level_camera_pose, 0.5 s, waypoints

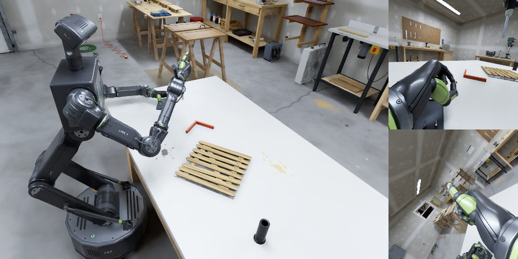R -69 503 1291, -48 -11 87, 88 -14 46, 0, tips 68 93 79, 22 36 68, 6 31 58, -11 29 55, -27 36 68. L -142 879 1479, 47 49 -74, -83 52 -18, 0, tips 17 -39 106, 19 -52 108, 6 -43 69, -10 -41 61, -22 -40 55. Base. Camera 942, 2 59 81, 100 -4 0
R483626573452489587588486546000t500500500i500500500m500500500r500500500l500500500 L464720620547549426417552482000t500500500i500500500m500500500r500500500l500500500 B500500500

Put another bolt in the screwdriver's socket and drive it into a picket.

Rt497502500i500501495m500504498r500503496l500501497 L471714604549530419414530459000t500499500i500501499
